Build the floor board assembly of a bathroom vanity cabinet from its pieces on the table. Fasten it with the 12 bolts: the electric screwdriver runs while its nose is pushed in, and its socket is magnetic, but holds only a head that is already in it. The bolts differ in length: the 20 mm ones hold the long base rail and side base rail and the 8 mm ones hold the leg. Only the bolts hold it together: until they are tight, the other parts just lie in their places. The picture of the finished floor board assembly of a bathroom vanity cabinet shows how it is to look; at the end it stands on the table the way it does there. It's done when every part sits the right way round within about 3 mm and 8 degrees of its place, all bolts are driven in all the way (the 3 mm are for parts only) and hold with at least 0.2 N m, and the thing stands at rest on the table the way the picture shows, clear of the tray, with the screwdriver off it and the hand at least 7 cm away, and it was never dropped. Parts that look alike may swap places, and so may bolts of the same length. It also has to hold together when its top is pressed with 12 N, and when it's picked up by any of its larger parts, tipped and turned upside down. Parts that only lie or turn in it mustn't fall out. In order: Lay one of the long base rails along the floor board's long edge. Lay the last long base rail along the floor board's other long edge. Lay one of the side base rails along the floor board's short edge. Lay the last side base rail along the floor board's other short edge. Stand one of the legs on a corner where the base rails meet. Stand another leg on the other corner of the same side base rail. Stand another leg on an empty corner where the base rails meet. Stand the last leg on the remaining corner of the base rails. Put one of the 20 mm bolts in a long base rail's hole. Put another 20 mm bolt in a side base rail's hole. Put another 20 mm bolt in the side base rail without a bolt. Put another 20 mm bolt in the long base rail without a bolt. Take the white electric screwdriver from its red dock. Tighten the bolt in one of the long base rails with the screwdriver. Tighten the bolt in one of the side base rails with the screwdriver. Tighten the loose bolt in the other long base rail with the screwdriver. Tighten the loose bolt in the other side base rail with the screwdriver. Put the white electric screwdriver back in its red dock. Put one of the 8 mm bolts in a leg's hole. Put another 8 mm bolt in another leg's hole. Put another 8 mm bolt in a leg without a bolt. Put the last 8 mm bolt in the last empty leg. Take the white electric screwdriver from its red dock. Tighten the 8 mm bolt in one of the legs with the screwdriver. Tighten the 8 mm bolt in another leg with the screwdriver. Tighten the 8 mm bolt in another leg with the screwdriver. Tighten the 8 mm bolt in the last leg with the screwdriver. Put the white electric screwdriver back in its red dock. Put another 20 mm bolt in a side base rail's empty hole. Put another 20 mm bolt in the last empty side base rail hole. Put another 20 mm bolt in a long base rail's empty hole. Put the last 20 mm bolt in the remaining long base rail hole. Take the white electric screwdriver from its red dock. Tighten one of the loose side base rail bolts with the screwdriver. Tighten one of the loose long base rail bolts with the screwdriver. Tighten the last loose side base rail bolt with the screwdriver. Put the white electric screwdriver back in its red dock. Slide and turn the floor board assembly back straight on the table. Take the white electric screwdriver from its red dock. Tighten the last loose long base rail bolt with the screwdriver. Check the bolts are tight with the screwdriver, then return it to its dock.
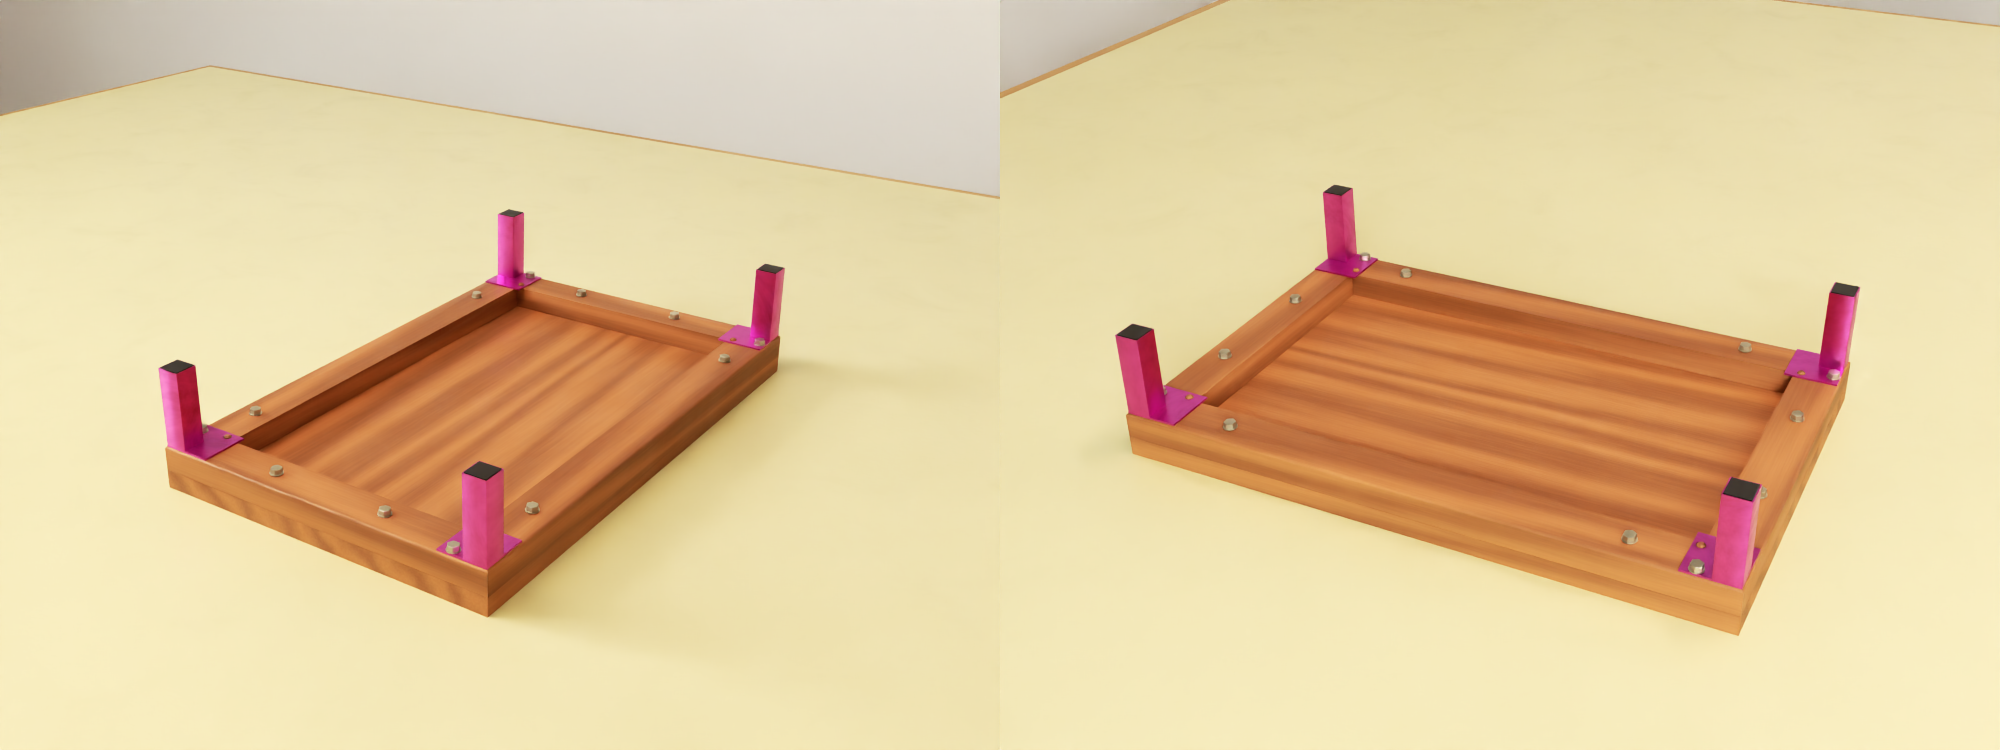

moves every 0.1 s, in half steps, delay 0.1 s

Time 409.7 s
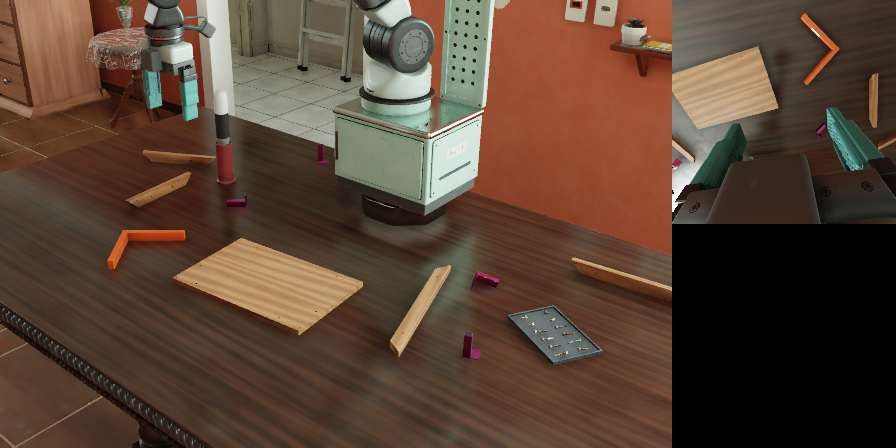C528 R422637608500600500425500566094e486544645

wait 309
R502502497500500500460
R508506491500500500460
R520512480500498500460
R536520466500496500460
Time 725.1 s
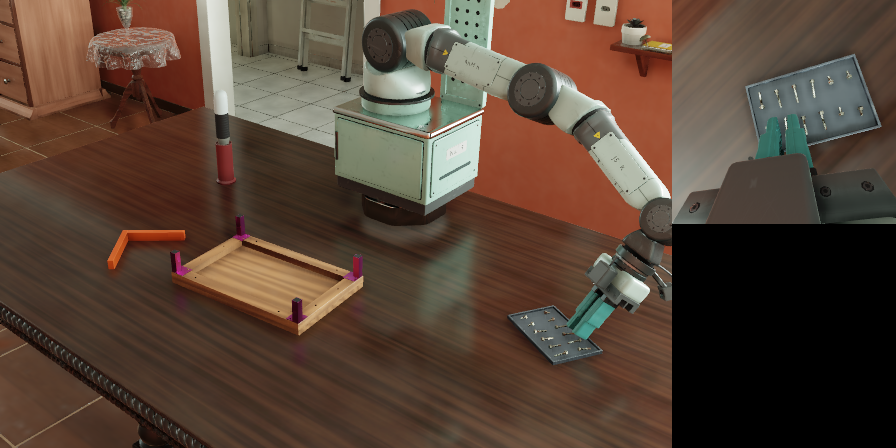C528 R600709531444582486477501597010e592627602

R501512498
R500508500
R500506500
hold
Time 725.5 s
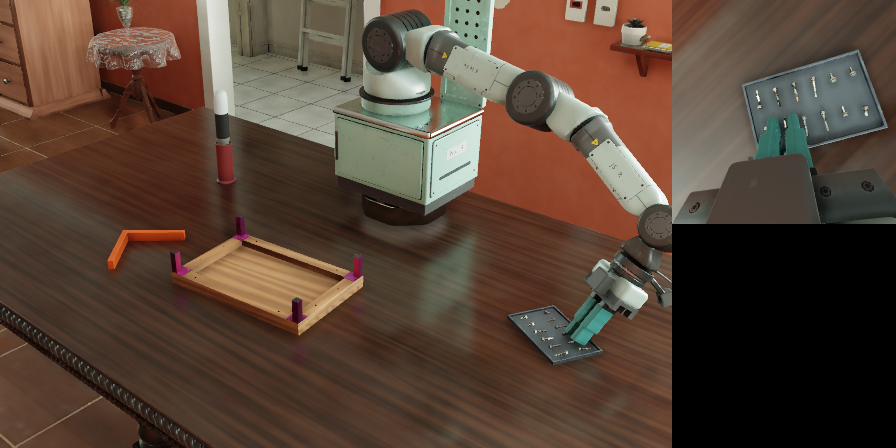C528 R600711531444582487477500597010e591630601

hold
hold
R500500500500500500497
hold
hold
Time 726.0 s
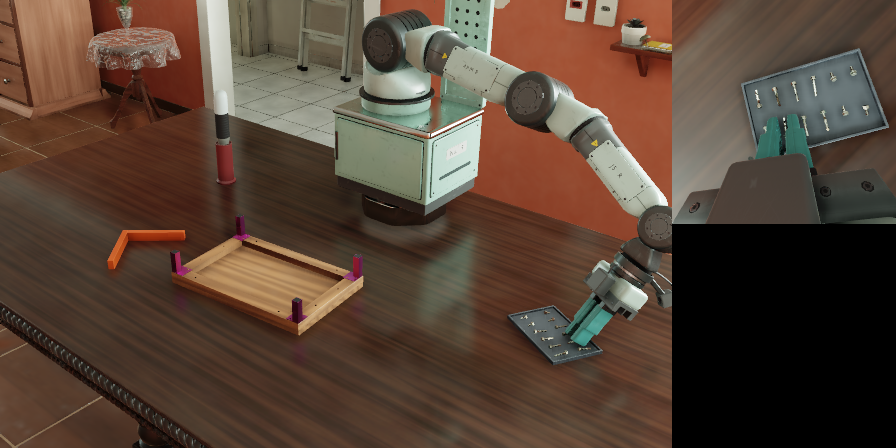C528 R600712531444582486477501597010e591631601

R500500500500500500497
hold
hold
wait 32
R500494500
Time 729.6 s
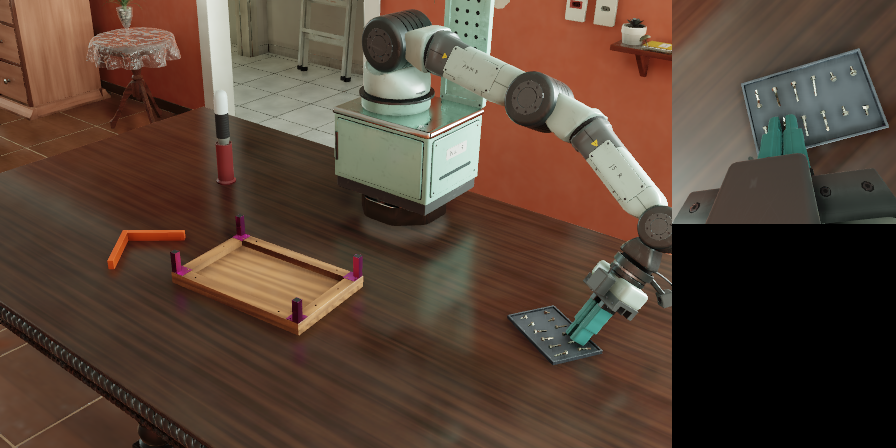C528 R600712531444582486477501597006e591631601

R500488500
R493476500499498497500
R481468500501498496500
R463458495502496494500
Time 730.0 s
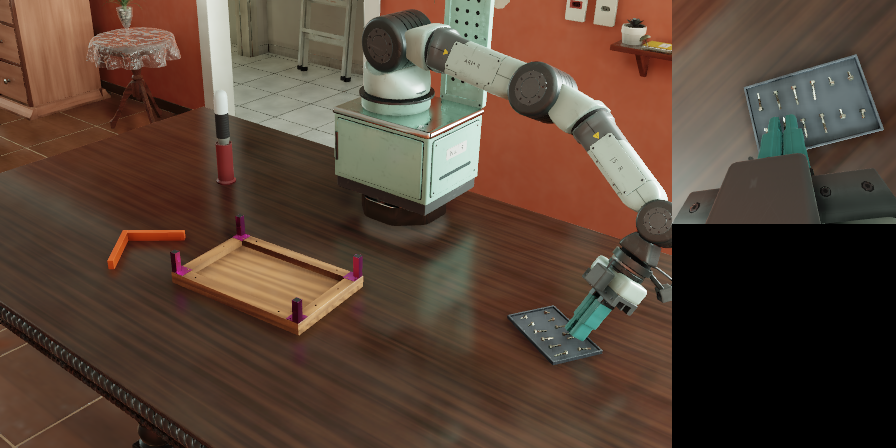C528 R599708531445583486476501597006e592626602

R444460494504494491500
R428460493504492486500
R415466495505492482500
R409470493505492482500
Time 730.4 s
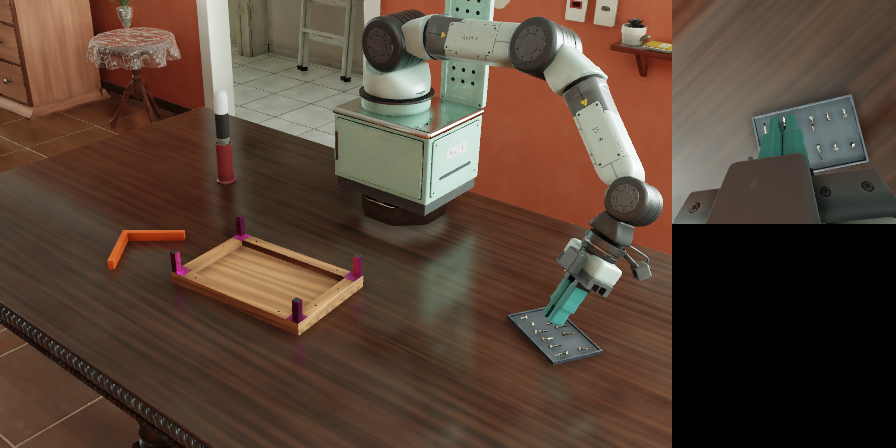C528 R586700530453587486472501596006e591607602

R408474495506490483500
R406472494506490483500
R408470495508490481500
R406468498508490481500
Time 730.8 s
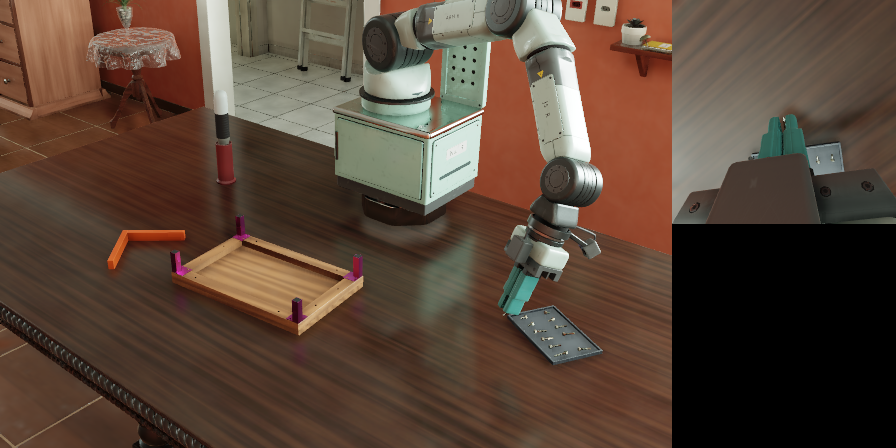C528 R567695528465593486465501594006e579589598

R405472503508490481500
R410480513508490481500
R408486524509490479500
R412492536510490480500
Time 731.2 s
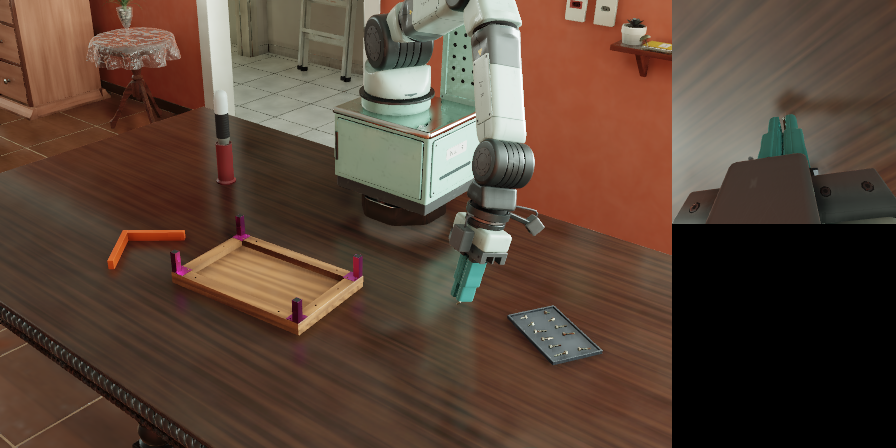C528 R548690530479597490459501591006e559576594

R411496545510488480500
R411498549511488479500
R412496547511488479500
R409498548513488480500
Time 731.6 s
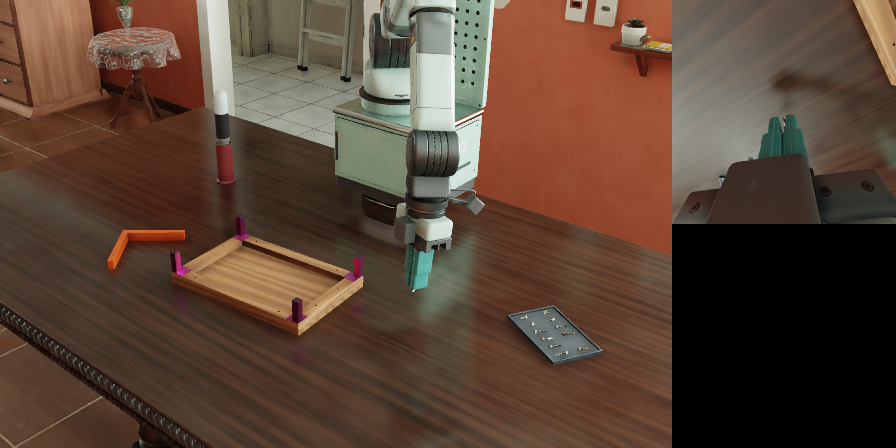C528 R529689539494600496451501587006e536568594

R411502549513488480500
R410504551513488480500
R410502551513488480500
R415502550513488480500
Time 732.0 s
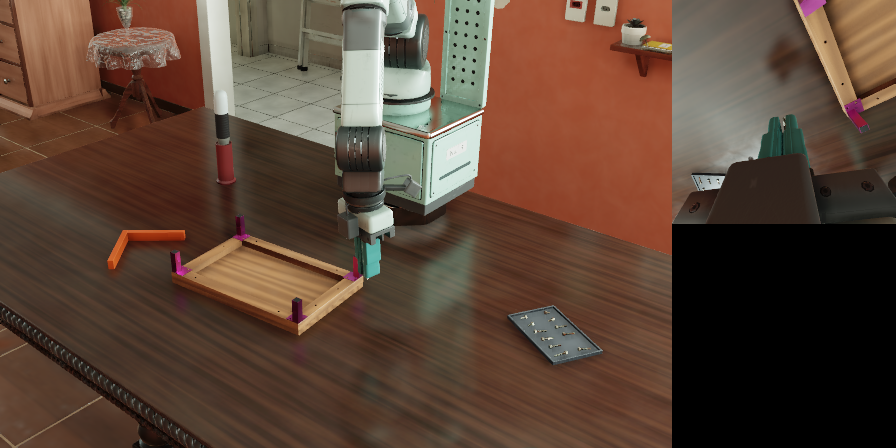C528 R511689550509600505444501583006e513567597

R411500552515488481500e402520526
R411498552515488481500
R410496551515488481500
R411498552516488482500
